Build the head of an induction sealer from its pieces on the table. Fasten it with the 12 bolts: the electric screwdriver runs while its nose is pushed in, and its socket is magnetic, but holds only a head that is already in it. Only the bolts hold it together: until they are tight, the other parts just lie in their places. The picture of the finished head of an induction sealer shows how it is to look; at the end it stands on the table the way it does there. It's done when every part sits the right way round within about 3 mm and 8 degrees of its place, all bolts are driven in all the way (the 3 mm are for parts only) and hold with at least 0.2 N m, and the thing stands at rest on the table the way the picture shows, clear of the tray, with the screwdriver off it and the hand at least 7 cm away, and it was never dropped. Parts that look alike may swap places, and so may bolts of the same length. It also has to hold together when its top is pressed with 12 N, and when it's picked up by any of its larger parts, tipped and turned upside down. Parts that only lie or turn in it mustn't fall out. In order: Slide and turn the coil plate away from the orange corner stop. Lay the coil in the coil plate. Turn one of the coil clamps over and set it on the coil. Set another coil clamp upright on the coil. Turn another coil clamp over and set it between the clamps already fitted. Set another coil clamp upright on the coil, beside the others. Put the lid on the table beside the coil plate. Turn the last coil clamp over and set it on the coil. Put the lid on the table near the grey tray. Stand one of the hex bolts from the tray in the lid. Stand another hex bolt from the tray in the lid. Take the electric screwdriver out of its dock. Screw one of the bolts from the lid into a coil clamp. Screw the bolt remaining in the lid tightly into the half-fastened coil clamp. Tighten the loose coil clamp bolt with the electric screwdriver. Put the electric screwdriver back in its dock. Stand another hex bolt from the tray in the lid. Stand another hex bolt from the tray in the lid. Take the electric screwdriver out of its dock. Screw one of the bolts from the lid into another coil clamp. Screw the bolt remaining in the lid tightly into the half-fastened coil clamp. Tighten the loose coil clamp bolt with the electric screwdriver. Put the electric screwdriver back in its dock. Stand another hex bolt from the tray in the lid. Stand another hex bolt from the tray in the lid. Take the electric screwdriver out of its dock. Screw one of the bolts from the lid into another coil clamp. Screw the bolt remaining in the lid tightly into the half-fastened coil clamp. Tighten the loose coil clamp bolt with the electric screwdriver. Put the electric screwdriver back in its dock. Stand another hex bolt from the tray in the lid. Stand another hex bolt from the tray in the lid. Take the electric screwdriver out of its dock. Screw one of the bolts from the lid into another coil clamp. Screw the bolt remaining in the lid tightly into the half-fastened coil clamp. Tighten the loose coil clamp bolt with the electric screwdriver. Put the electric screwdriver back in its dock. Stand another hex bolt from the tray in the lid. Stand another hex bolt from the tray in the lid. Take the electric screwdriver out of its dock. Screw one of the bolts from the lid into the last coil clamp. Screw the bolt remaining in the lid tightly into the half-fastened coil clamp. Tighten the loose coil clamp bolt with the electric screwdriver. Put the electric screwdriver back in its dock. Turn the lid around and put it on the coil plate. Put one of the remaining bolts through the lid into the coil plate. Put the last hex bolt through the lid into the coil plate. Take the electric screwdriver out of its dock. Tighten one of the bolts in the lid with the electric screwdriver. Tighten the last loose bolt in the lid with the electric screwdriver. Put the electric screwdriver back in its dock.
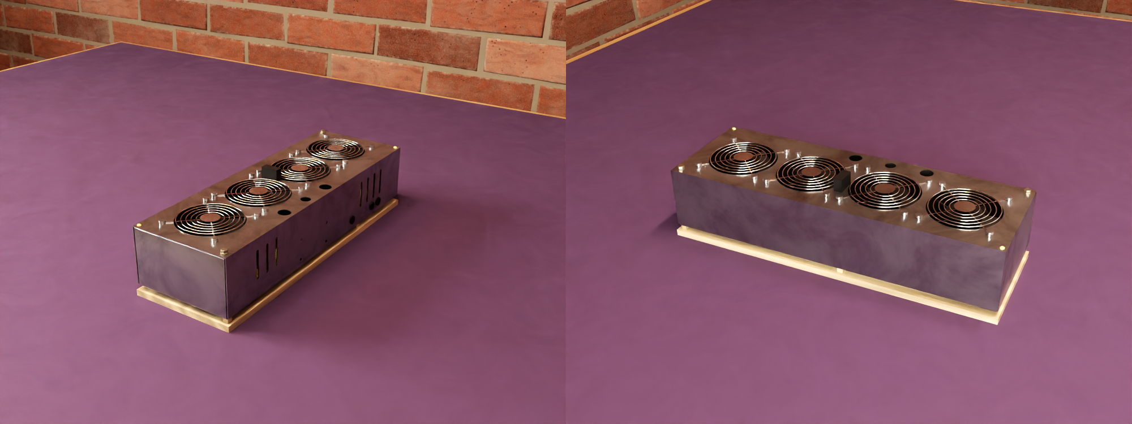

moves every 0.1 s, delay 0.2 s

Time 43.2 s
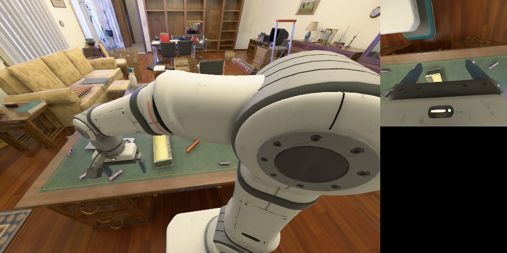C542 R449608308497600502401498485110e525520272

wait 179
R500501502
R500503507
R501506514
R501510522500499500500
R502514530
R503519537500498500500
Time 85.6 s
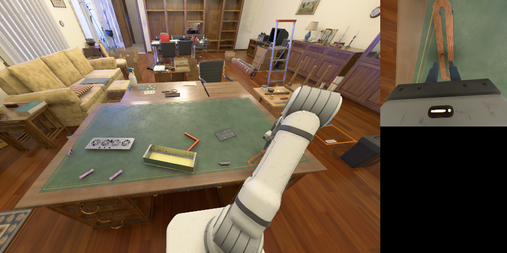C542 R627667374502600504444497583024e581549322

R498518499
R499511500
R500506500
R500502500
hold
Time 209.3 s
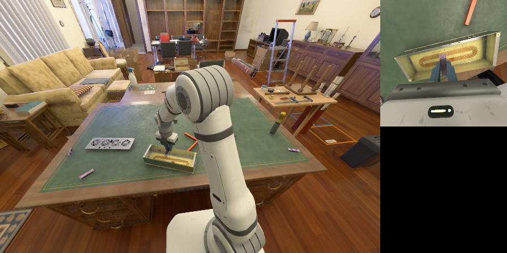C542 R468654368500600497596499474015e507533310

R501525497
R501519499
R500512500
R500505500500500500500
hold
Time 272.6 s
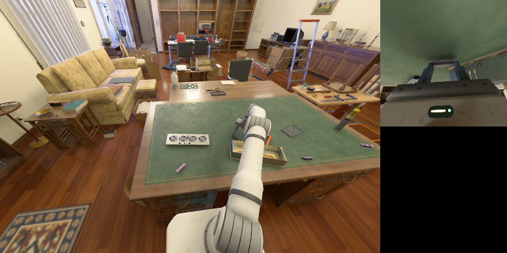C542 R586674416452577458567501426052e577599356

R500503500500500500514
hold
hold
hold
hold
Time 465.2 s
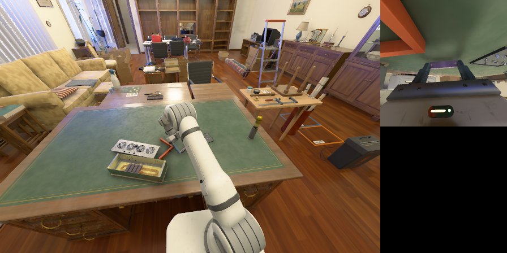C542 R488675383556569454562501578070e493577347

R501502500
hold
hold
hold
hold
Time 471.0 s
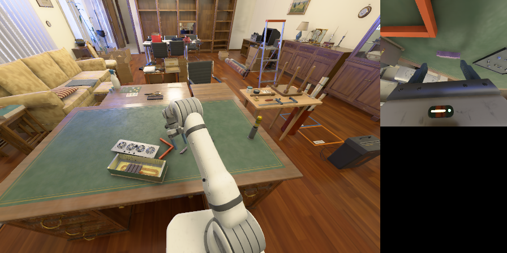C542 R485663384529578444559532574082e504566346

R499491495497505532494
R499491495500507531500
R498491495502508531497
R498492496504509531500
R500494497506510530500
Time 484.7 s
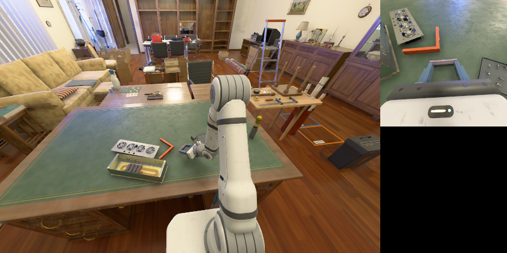C542 R489666379438558552560493579052e529543332

R482477487507486495500
R485484490505487495500
R488490492504490495500
R489492493503491496500
R489493492503491496500
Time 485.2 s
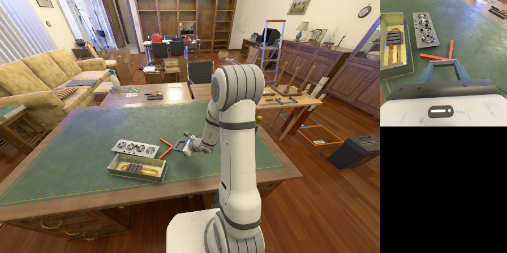C542 R481654373432559544539479589052e527534319

R490495492503491496500
R489496492504491495500
R489496492504491495500
R489496491503491495500
R489497492503491495500
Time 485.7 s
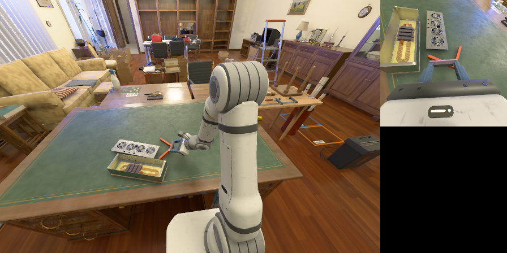C542 R476651368430562536522470593052e525531313

R490497492503491496500
R490498492503491496500
R490499492504491495500
R489499492504491495500
R489499492504491495500
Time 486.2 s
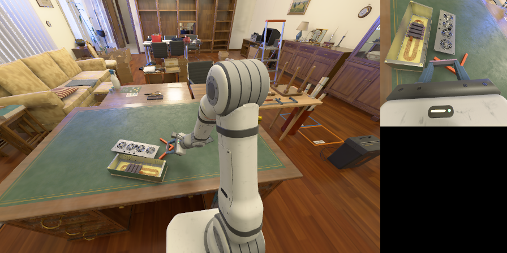C542 R470649364431566528503463593052e523529309

R490499493503491495500
R490499493503491495500
R490500493504491495500
R490500492504491496500
R491500492504491496500
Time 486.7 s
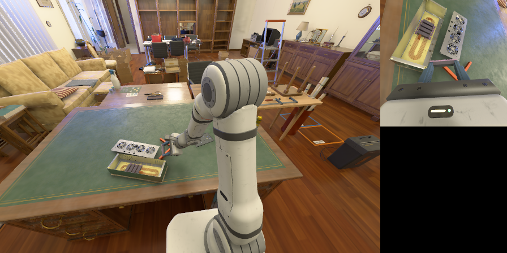C542 R465649360433572521482457588052e520528306

R491500492504491495500
R490500492505491495500
R490501492505492496500
R491500492504492496500
R491500493504491496500
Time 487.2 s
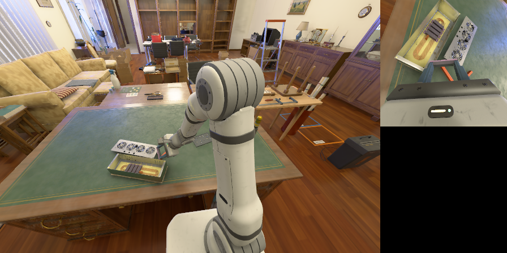C542 R460649356436575517465453581052e518528304

R490500493505491496500
R490500494505491496500
R491499494505491496500
R491499494505492496500
R491500493505492496500
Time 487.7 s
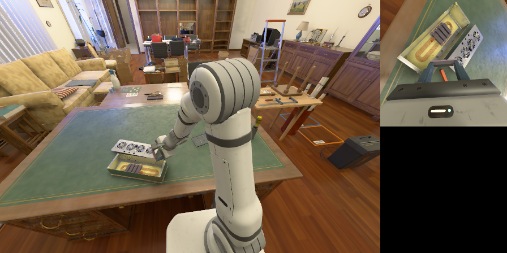C542 R455650352440579513447449568052e515528302

R491501493505491496500
R491501493505491496500
R491501493505492496500
R491500493506492496500
R491499494506491497500
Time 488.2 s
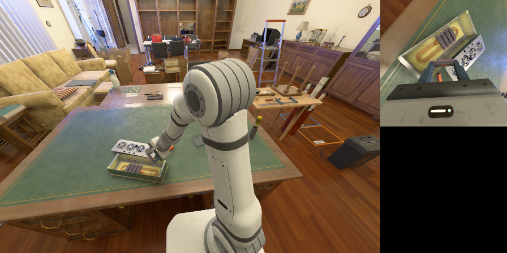C542 R450650349445582512433448553052e512527300

R490499494505491497500
R490500493505491497500
R490500493506492497500
R490500493506492497500
R490500493506491497500
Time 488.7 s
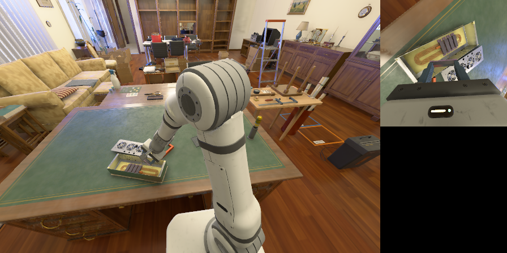C542 R446650346448585512423448536052e510527297

R490500494506491497500
R491499494506492497500
R491499493506492497500
R491499493506491498500
R490500493506491498500
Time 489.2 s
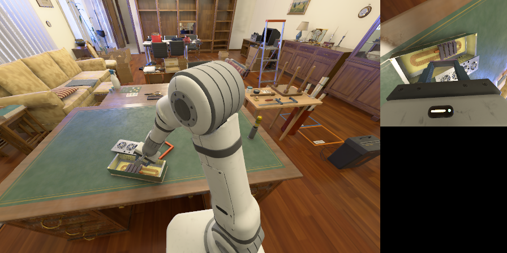C542 R441650343451586513416449519052e507527296

R490500494506492498500
R489499494506492498500
R489499494506491498500
R490500494507491498500
R490501494507492498500
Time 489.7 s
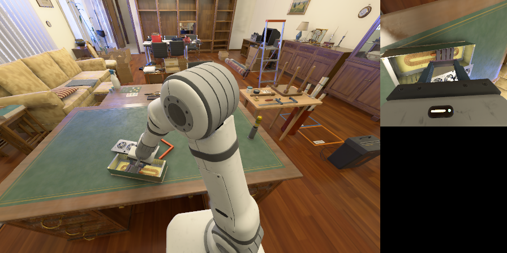C542 R436650340452586516413452499052e505528294

R490500494506492498500
R490499494506492498500
R490499494506491498500
R489499493507491499500
R490499494506493499500
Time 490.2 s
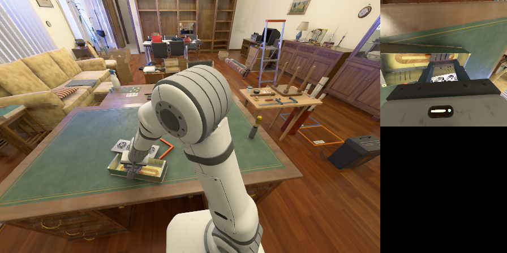C542 R430650337453586519412456480052e502528292

R494499497
hold
hold
hold
hold
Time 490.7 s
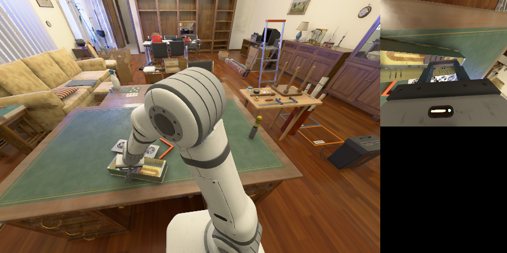C542 R426649335452585521414460468052e500529290

R499500499501499500500
R495500496503495500500
R490500494505492499500
R488500493507492499500
R488500493507492499500
R488500493506491500500
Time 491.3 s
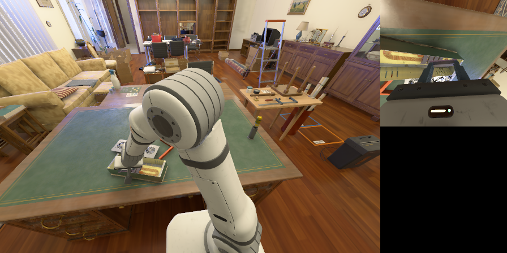C542 R424649334451585521416462461052e499529290

R488500493506491500500
R488501493506492500500
R487500492507491500500
R487500492507491499500
R487500492506491500500
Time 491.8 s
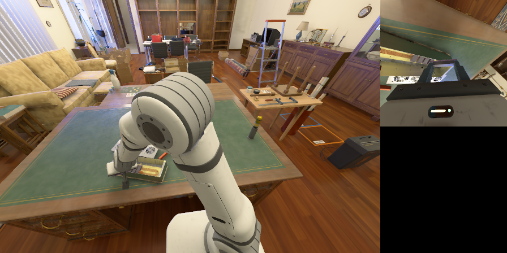C542 R416650331448582524424469442052e495530288

R487500493506492500500
R487502493506492500500
R487503492506491500500
R487503492506491500500
R487504492506491500500
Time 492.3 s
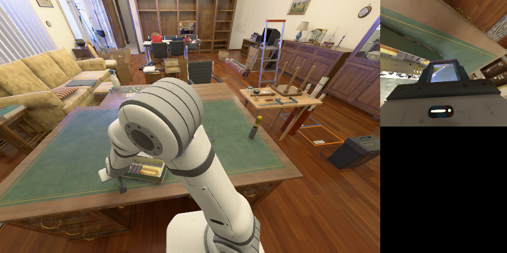C542 R410650327445580525434477429052e492531287

R487506492505491500500
R487507492505491500500
R487509491505490500500
R484516489506488500500
R481523488507487499500
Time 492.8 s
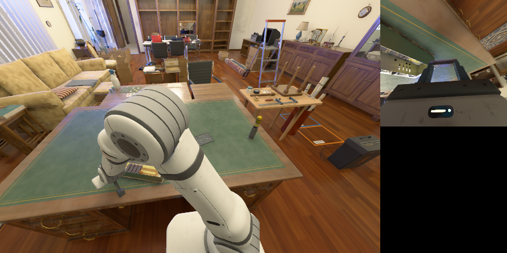C542 R403653324442578524446486417052e486534286

R482528489506488499500
R486528490505489498500
R489525493503492498500
R492522494502494499500
R496518496
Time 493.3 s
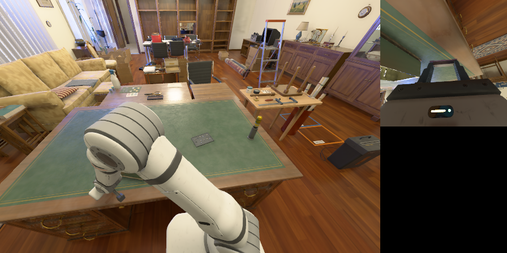C542 R393666318439577519467498405052e472545288

R498514497501498500500
R499510498
R500507499
R501504500
R501502501500500500515
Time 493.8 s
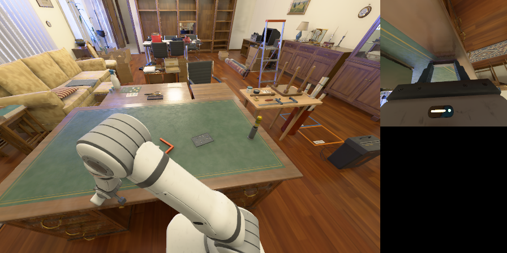C542 R391674316438577518472500404052e468549289

R500501501500500499514
R500500500
R500500499500500500500
hold
hold
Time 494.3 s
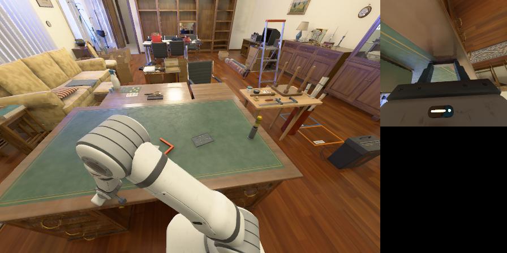C542 R391676317439577518472500404052e467550289

hold
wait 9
R501498500
R503496499
R505492499
R506488498501499499500
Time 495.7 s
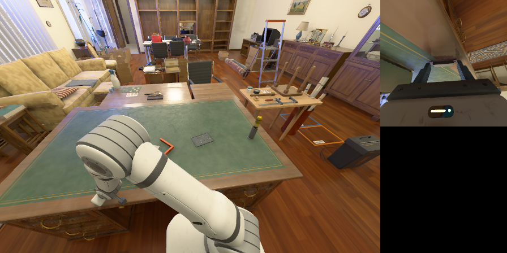C542 R391675316439577518472500404066e467549289

R505487499503495497500
R504489498505491494500
R502493499507486490500
R500497499508482487494
R499499501509480486500
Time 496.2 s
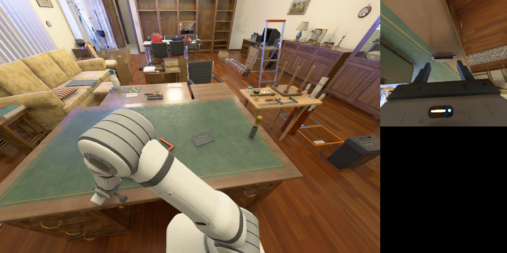C542 R393669316442580516482507402066e472545287

R498500501508479487500
R498500500507478487494
R498501500506477487500
R497501501506475486494
R497501501506474486500
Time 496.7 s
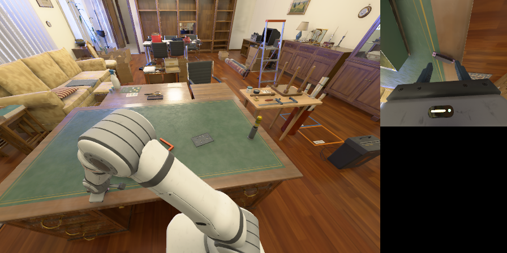C542 R391668316459591510524521405054e470546288

R497500501505473486496
R498500501503473487500
R498500501502473487500
R498501501501473488500
R497500500500474489500
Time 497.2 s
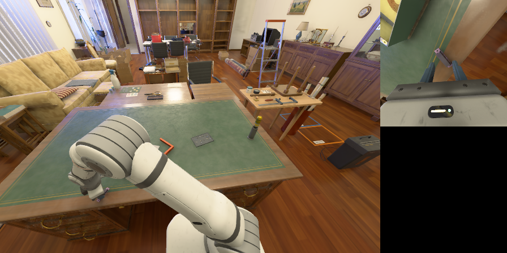C542 R388669315480598502571516432044e465551289

R498500501499477490500
R499499500499482492500
R500499500499488495500
R500499500499492497500
hold
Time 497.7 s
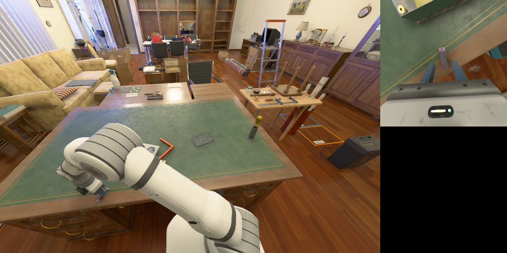C542 R386669314498600497594501467044e461557291

R499500500
hold
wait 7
R501501500500500500482
R501506501
R501511502
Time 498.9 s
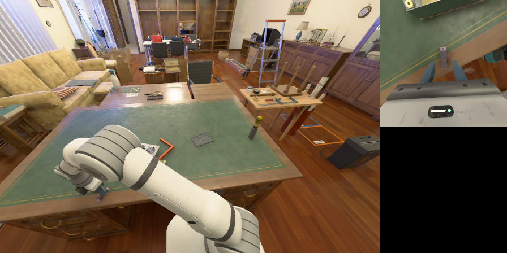C542 R385669314500600496596499472044e460558291

R501515502
R501515501
R500512501
R500506501
R500502500
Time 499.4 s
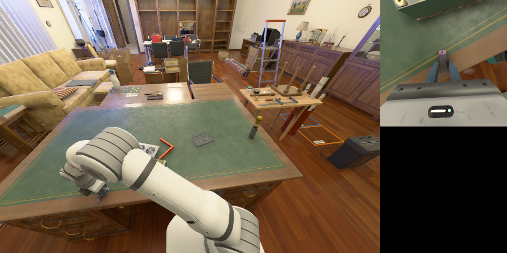C542 R386676315500600496596499472026e458561292

hold
R500500499500500500474
hold
R500499500
hold
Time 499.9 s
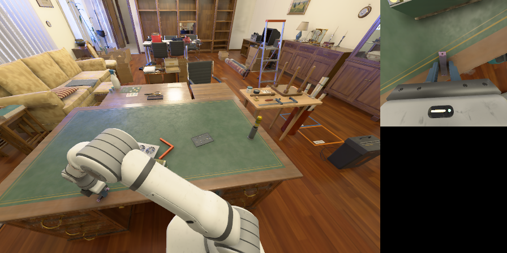C542 R386677315500600496596499472019e458561292

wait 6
R500500500
hold
hold
R500499500
R500496500
R501490501
R504481503
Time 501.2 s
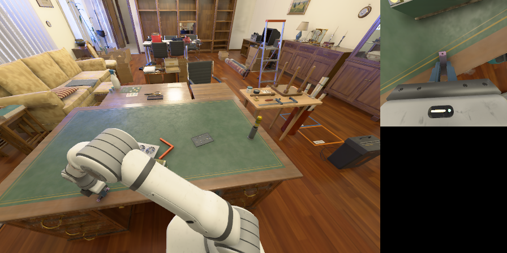C542 R386676315500600496596499472015e458561292

R510473506500499500500
R518467508
R525464511500498500500
R532465514500497500500
R537468516500497499500
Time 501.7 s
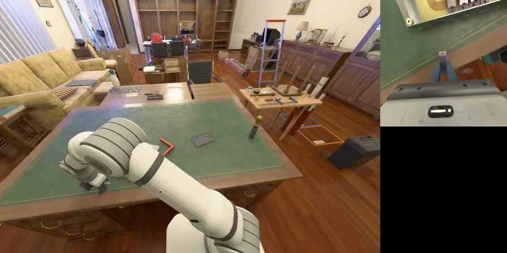C542 R391663318500600497596499473015e464554292

R541473518500497499500
R544478519500496499500
R546483520500496500500
R546490521500496500500
R547498521500496499500
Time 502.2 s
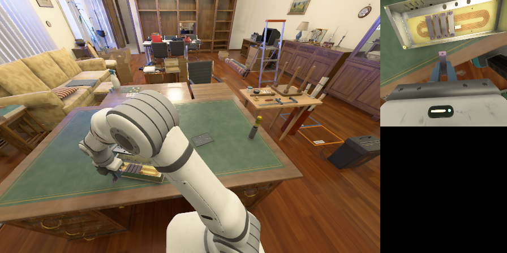C542 R415648329500600497598500480015e486536293

R545505520500497499500
R539511516500497499500
R530513512
R520512507500499499500
R511508504500499500500
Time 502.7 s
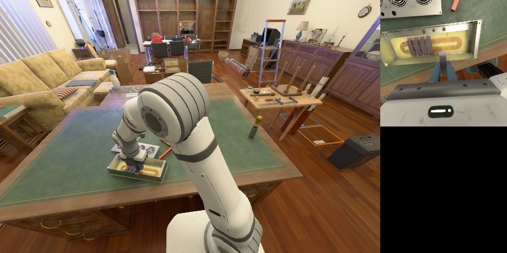C542 R437651338500600496599499486015e496532297

R504504502
R501501500
hold
hold
hold
hold
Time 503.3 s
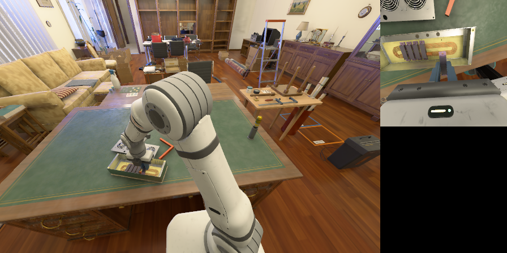C542 R440653339500600496599499486015e496532298

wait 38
R500500501
R500501504
R500504506
R500507508
R500511510
R500516510501500500500
R501519508
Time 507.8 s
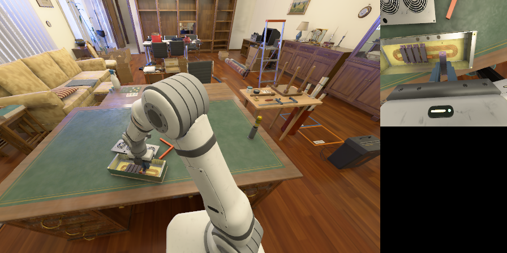C542 R440656342500600496599499486015e495533299

R501519504
R501517501
R500513500
R500508500
hold
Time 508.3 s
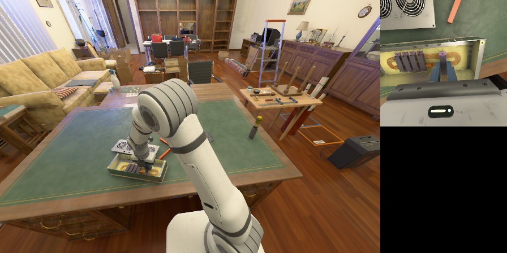C542 R440666345501600497599499486015e490539305

hold
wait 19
R500503499
R500506499
R500509499499500500500
R500511499
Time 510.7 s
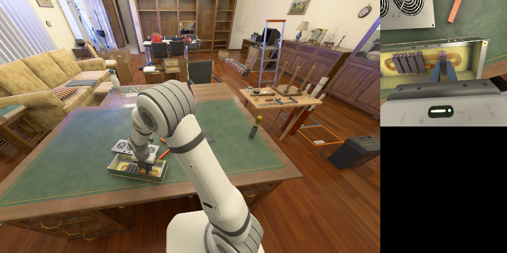C542 R440667345500600497599499486015e489539306

R499509500
R499505500
R500502500
hold
hold
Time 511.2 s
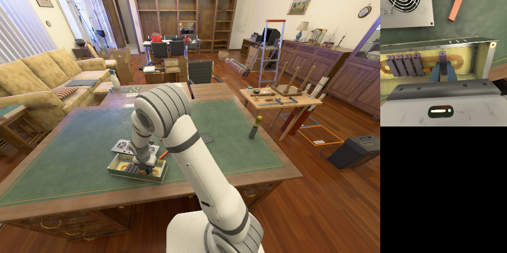C542 R440672345501600496599499486015e487542308

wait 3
R500500500
R500501500
R500502500
R500503500
hold
R500502500
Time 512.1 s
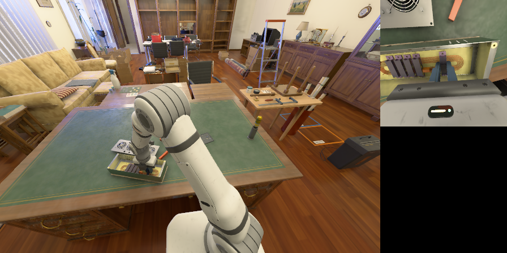C542 R440672345501600496599499486015e487542308

R500500500
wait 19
R501500500
hold
R501501500
hold
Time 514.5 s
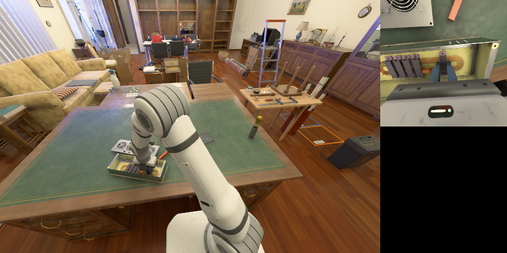C542 R440673345501600496599499486015e487542308

hold
R500501499
R500501498
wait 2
R500500501
hold
R500500501
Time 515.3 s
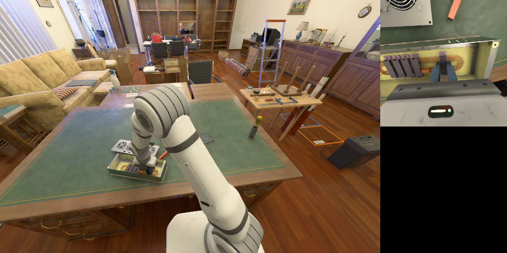C542 R440673344501600496599499486015e486542308

hold
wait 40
R500501500500500500514
R500501500500500500507
hold
hold
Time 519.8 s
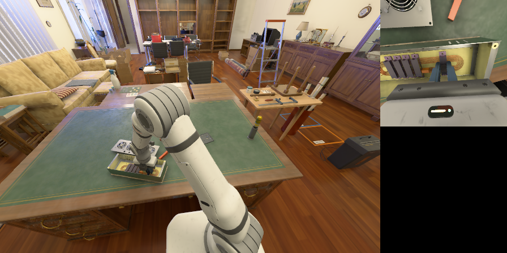C542 R440673345501600496599499486015e486542308

hold
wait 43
R500498500
R500495500
R500492500
R500487501
